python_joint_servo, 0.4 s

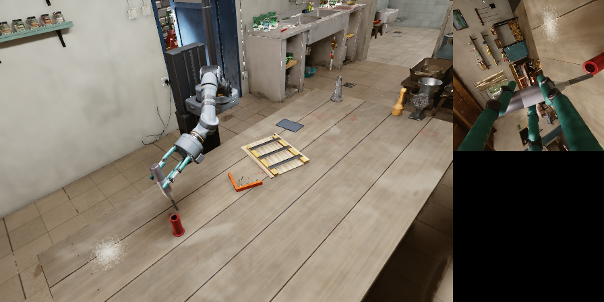R joints 6 42 50 79 -123 40 8, 553 -624 1020, 13 -93 -34, -41 26 -87, 52. Torso joints 704. Base. Camera 1296 -894 1657, -64 51 -58, 67 73 -10
arm.servo_j([0.103, 0.739, 0.869, 1.377, -2.152, 0.700, 0.147])
arm.gripper.move(0.052)
torso.move(0.704)
base.move(0.000, 0.000, 0.000)

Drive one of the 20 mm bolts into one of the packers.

arm.servo_j([0.155, 0.743, 0.728, 1.532, -1.735, 0.536, 0.249])
arm.gripper.move(0.012)
